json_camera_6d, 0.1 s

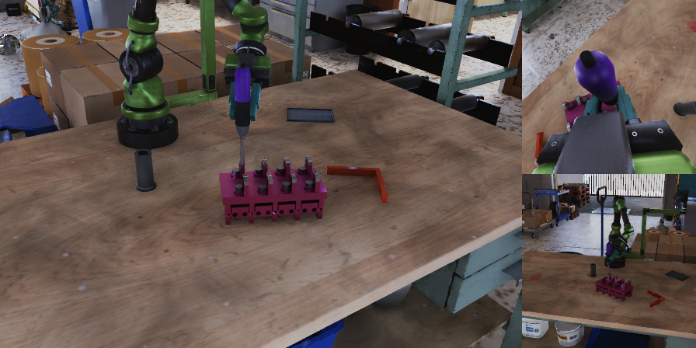R -37 -126 1046, -10 95 -29, -99 -8 9, 31. Camera 631, 2 -87 -49
{"arm": {"position": [-0.037, -0.126, 1.046], "rotation": [-0.065, -0.301, -0.951, -0.993, -0.077, 0.092], "gripper": 0.031}}

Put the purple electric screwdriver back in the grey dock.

{"arm": {"position": [-0.037, -0.126, 1.047], "rotation": [-0.068, -0.293, -0.954, -0.993, -0.076, 0.094], "gripper": 0.000}}
